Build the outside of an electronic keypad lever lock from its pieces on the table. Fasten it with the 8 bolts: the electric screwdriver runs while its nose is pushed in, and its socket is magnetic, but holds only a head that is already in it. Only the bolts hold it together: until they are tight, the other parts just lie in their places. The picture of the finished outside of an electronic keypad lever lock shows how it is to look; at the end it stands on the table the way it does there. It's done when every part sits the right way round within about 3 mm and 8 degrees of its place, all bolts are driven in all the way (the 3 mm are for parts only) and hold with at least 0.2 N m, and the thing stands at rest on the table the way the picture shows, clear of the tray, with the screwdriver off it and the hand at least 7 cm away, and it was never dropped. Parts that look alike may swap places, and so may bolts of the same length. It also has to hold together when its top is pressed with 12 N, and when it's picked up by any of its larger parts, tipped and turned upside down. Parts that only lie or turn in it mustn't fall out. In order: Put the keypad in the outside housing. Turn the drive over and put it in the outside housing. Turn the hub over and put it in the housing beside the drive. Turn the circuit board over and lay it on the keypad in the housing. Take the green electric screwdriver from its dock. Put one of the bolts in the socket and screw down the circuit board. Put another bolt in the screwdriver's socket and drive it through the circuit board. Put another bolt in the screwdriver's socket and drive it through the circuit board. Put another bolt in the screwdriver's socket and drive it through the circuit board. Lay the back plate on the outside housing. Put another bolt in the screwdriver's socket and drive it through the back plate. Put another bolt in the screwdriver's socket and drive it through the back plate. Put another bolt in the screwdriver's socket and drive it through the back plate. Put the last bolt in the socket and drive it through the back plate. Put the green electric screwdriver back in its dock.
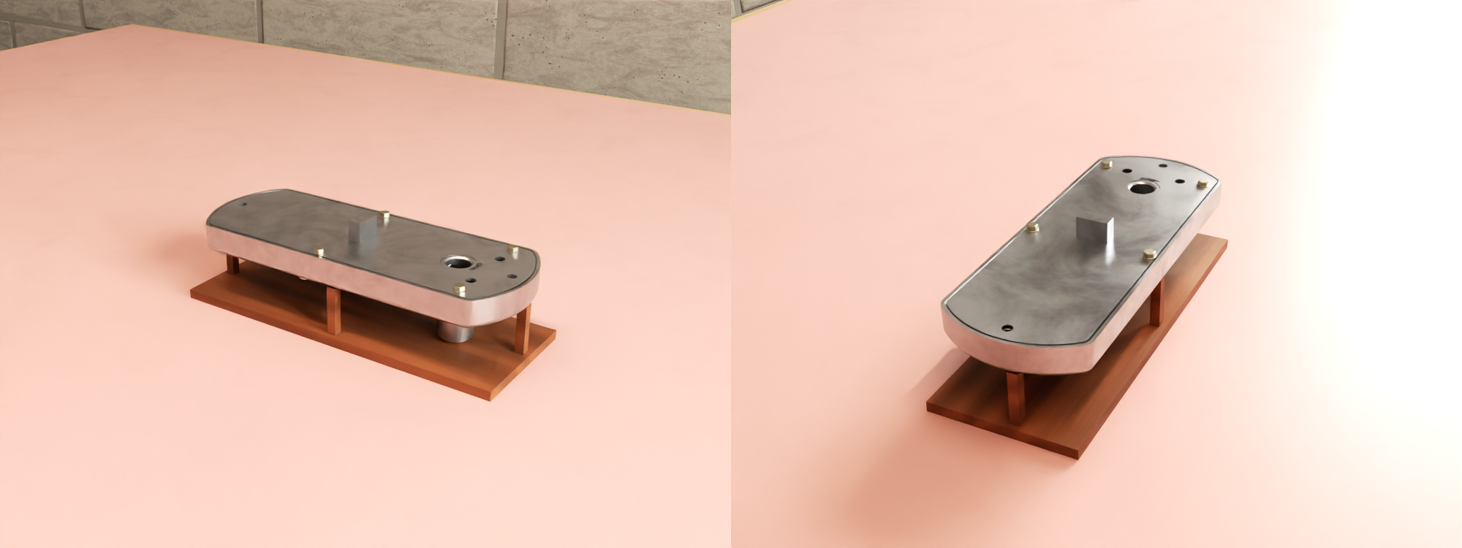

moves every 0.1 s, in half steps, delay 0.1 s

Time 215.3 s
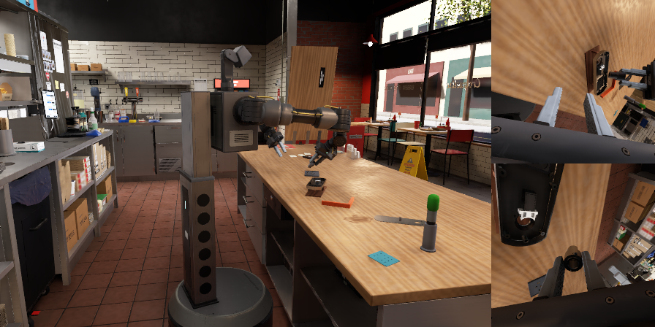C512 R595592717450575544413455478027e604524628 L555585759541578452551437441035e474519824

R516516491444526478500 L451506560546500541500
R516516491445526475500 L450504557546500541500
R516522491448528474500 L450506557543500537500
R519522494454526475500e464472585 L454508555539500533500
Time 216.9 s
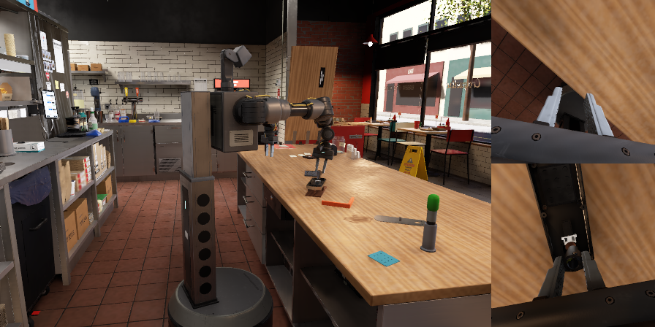C512 R604604714485599498406486531027e592514662 L537592781500600500566500425035e494500816

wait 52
R500500500
R500506500
R500510500
R500512500
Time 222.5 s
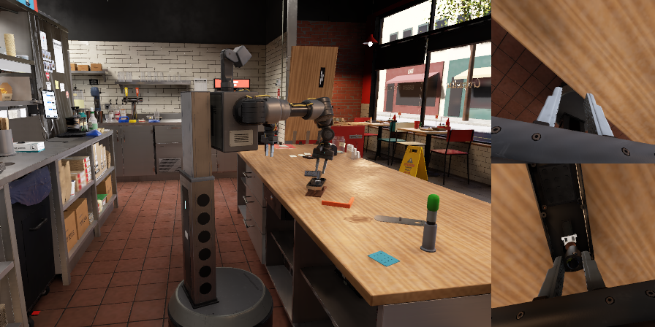C512 R604604714485599498406486531027e592514663 L537592781500600500566500425035e494500816

R500510500
R500510500
R500510500502500501500
R500510500
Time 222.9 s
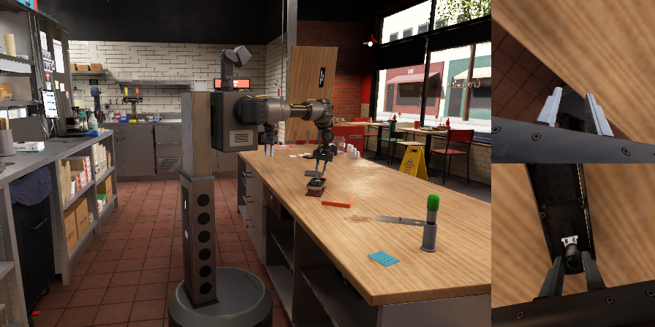C512 R604607714485599498406486531027e592516663 L537592781500600500566500425035e494500816

R500510500
R500512500500498500500
R500512500
R500510500
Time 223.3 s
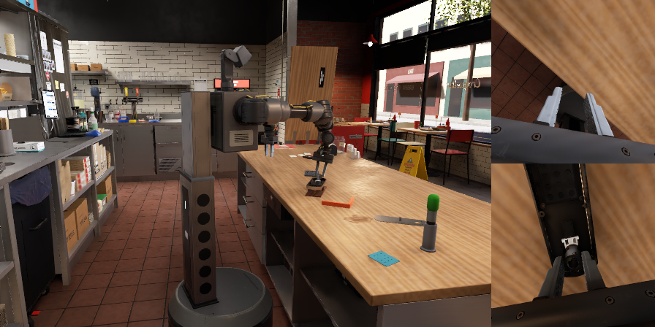C512 R604609714484599498406486531027e592518663 L537592781500600500566500425035e494500816

R501506498
R503504499
R503504499
R502502501
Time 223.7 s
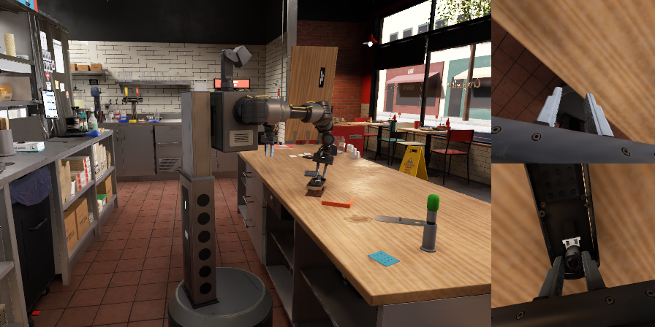C512 R604611714484599498406486530027e591519663 L537592781500600500566500425035e494500816

R500502500501500498500e502492496
R498502499502500492500
R498504499503500486500
R496504498503500481500
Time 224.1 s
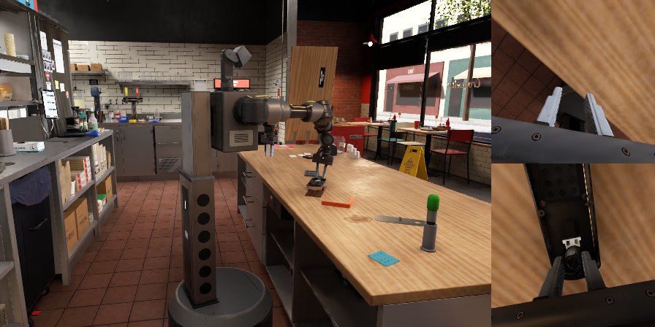C512 R604611714488599499405489530027e592518663 L537592781500600500566500425035e494500816

R496504500502500483500
R496506500503500486500
R497508501502500492500
R498510499500500496500
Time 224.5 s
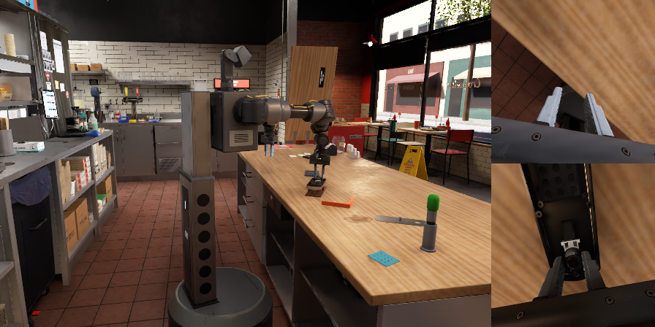C512 R603613714499600501405499530027e594517660 L537592781500600500566500425035e494500816

R501510498
R499512497
R499512497
R499512497
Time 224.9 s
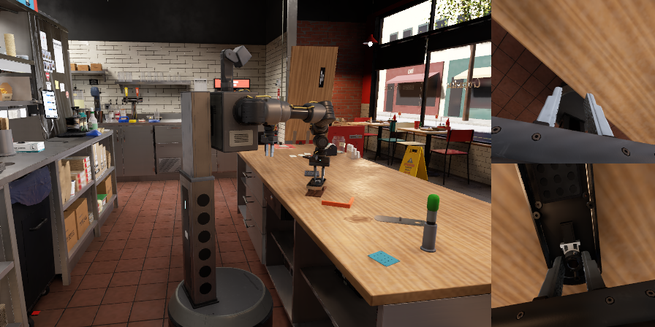C512 R603615714500600501405500530027e594519659 L537592781500600500566500425035e494500816

R500508500
hold
hold
hold
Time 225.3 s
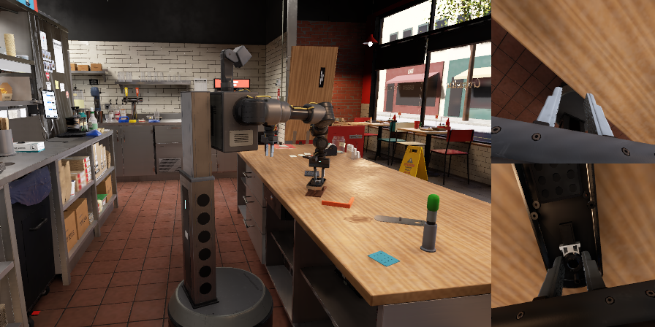C512 R603616714500600501405500530027e593520660 L537592781500600500566500425035e494500816

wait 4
R499500497500500500514
R499500497500500500509
hold
hold
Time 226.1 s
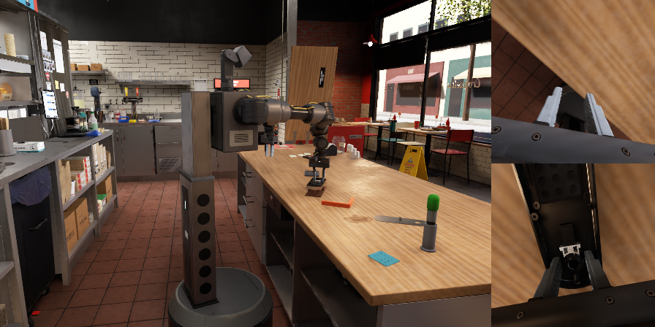C512 R603616714500600501405500530041e594520659 L537592781500600500566500425035e494500816

hold
R499496502
R500492500
R500482500
R500474500
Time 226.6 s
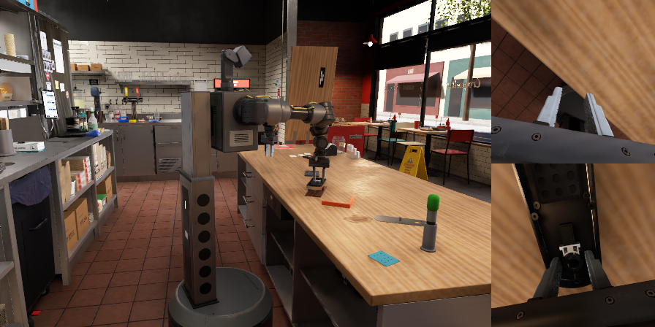C512 R603616714500600500405500530036e594520660 L537592781500600500566500425035e494500816

R499466502
R497464501
R498468499
R500476500
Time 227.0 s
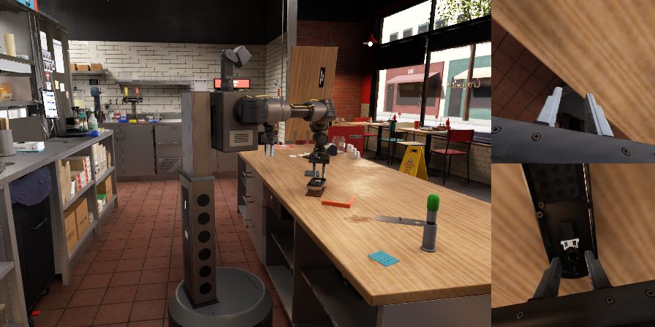C512 R603610714500600501405500530036e594516659 L537592781500600500566500425035e494500816

R500486500
hold
hold
hold
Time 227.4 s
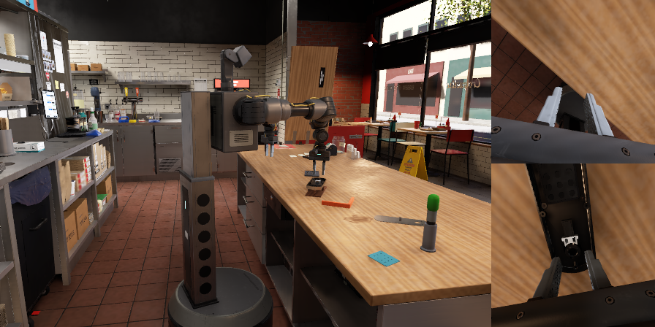C512 R603607714500600501405500530036e594514658 L537592781500600500566500425035e494500816

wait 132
R500496496 L500498500
R502490488 L500496500
R502478476 L501490498
R501468462 L501484498
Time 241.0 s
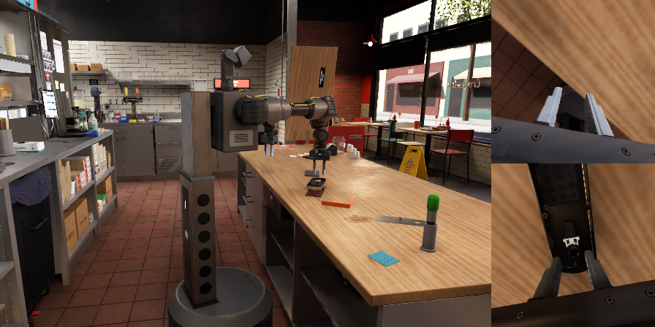C512 R603605713500600500405500530036e595513657 L537592781500600500566500425035e494499816

R499458444e523458442 L501476498
R497452430e522440430 L500470500e496470495
R496446420 L500468500
R496444416 L498468499e497460494
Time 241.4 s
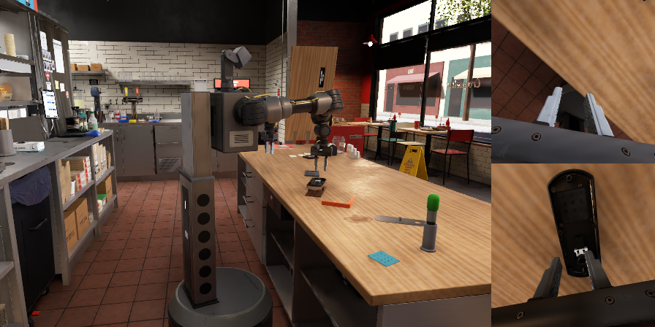C512 R603597701500600501405500530036e599506647 L537587781500600500566500425035e493497816

R495448413 L499470497
R498446412e510450412 L500468500
R498448412e499438415 L500470500
R501446411 L497468501
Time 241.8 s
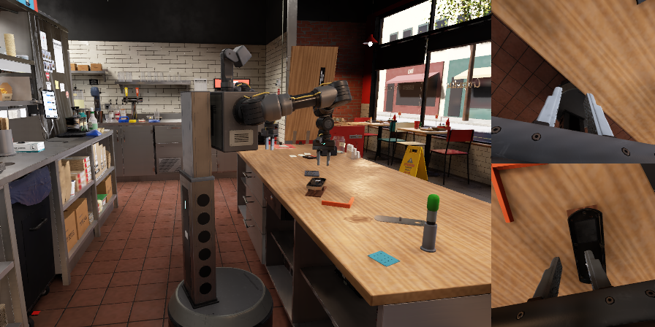C512 R602586684500600501405500530036e602496629 L537581781500600500566500424035e492490815

R498446412 L497468501
R498446412e490460410 L497468501
R497448414 L500472500e494474494
R496448416 L501476498
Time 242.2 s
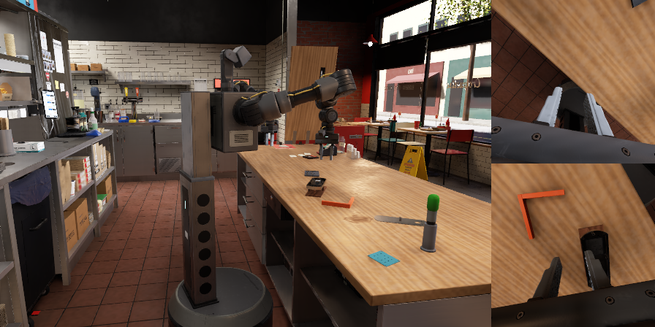C512 R602576667500600501405500530036e601486611 L537575781500600500566500424035e490487815

R495458422e477466421 L500482500e496474491
R497470427e474466431 L498486499
R497488439 Le497480494
R496504452 L500498500
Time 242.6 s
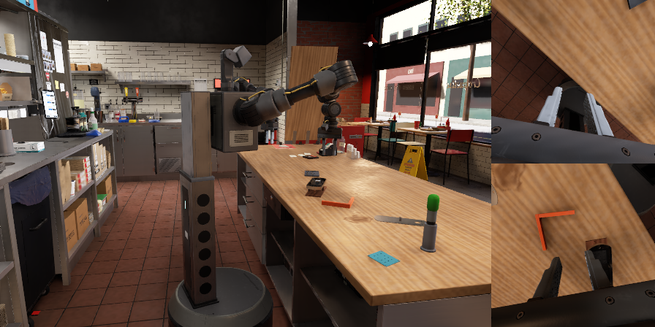C512 R601568652500600501405500530036e597479595 L537571780500600500566500424035e489482813

R498514467
R501512482
R501510494
R499506497
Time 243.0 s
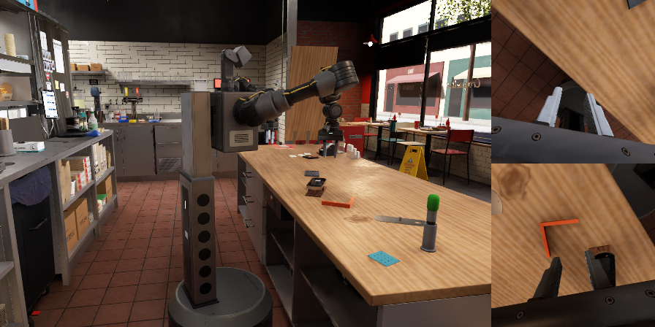C512 R601570646500600501405500530036e595480588 L537571780500600500565500424035e489480813

R498504499
hold
hold
hold
R500500500
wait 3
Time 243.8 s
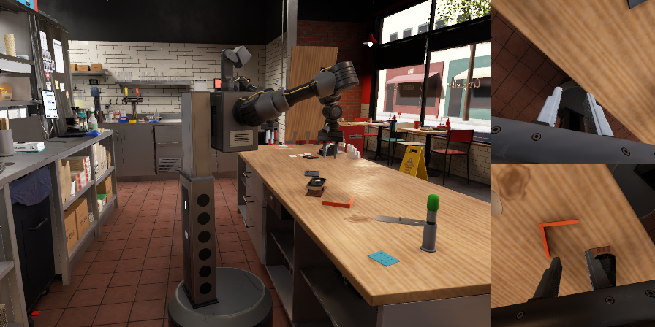C512 R601571646500600501405500530036e595481588 L537571781500600500566500424035e489480813

hold
R501500503 L497498501 B500500504
R501500510500498500500 L493498505 B500500510
R502500522500494500500 L483500511500496500500 B500500519
R502498530500492500500 L472502517500494500500 B500500528
R502498538500492500500e505490537 L464502519500492500500 B500500536
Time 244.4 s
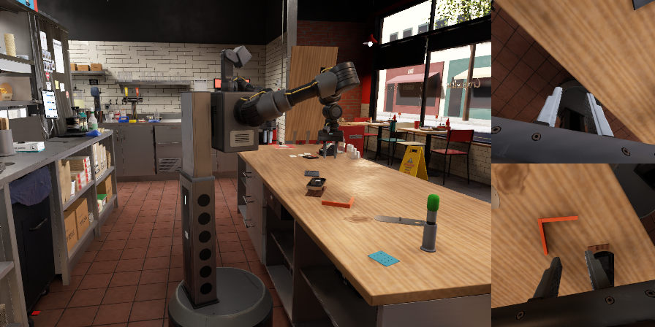C512 R602571651500600501403499526036e598481593 L532571783500600500568500427035e483481814

R500498541500492500500 L464500519498492499500 B500500543
R499498538500492500500 L465500515498492499500 B500500550
R497500535500494500500 L466498511500492500500 B500500557
R496500532500494500500 L467498509500492500500 B500500564
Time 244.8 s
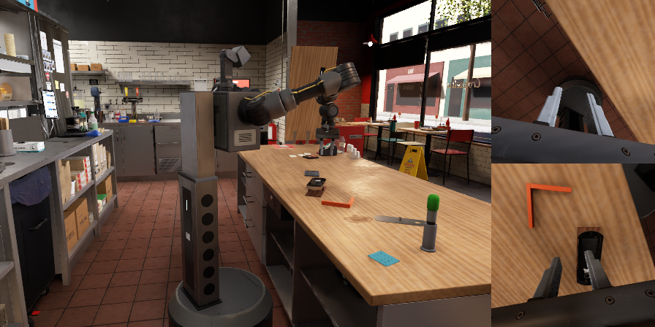C512 R602571674499600500400499509036e606479617 L511571793501600500580499440035e458482817

R494500531500494500500 L468500508500494500500 B500500569
R493498530500494500500 L469502506500494500500 B500500575
R493498526501494498500 L473500503500494500500 B500500578
R491500520501494498500 L478498502 B500500581
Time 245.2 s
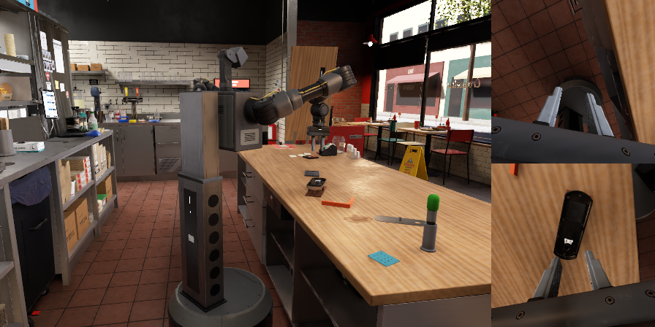C512 R596571707499600500401499485036e611479651 L479571799501600500592499461035e421483812

R494500515 L480498498499496502500 B500500584
R493500512500496500500 L483500498 B500500587
R494500511 L486500497500496500500 B500500587
R493500508 B500500587
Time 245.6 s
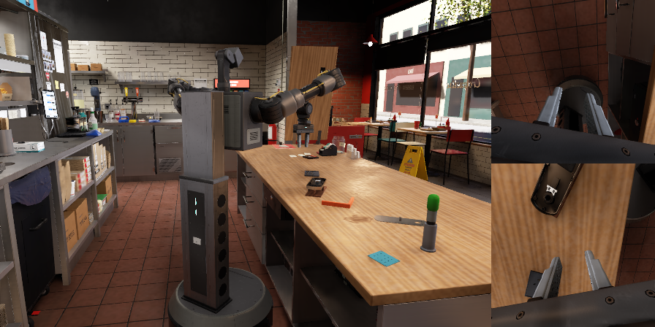C512 R580571739499600500409500459036e608479689 L442571798500600499599500487035e384484795

L496498498 B500500588
R498498499 L498498499 B500500586
R502498496 L503500499 B500500584
R506498494 L506500501500502500500 B500500580
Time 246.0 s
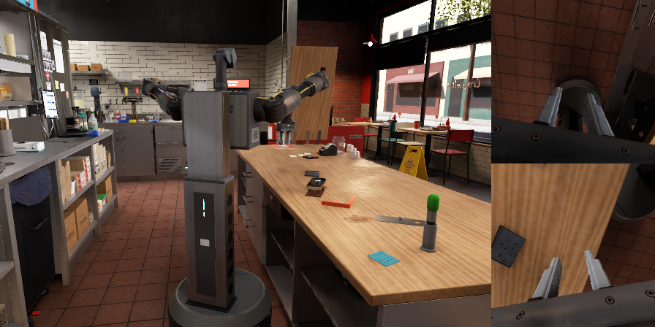C512 R557571766499600500422500437036e597479725 L409571787501600500599499513035e352485770

R509500491500502500500 L511500506 B500500576
R515500490500504500500 L514498508500504500500 B500500573
R516500491500504500500 L518498510 B500500567
R519500490500504500500 L518500512500504500500 B500500561
